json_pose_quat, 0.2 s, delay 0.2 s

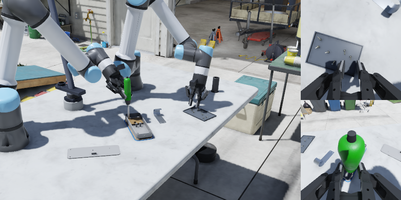R 326 33 150, 79 -11 -61, -14 -99 -1, 31. L 529 357 44, 1 -34 -94, -100 -4 0, 30. Camera 1243 -1134 758, -51 76 -40, 83 56 2
{"right": {"position": [0.326, 0.033, 0.150], "rotation": [0.028, 0.894, -0.066, 0.443], "gripper": 0.031}, "left": {"position": [0.529, 0.357, 0.044], "rotation": [0.122, 0.709, -0.684, 0.124], "gripper": 0.030}}

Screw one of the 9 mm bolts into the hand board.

{"right": {"position": [0.328, 0.036, 0.149], "rotation": [0.033, 0.895, -0.065, 0.441], "gripper": 0.022}}
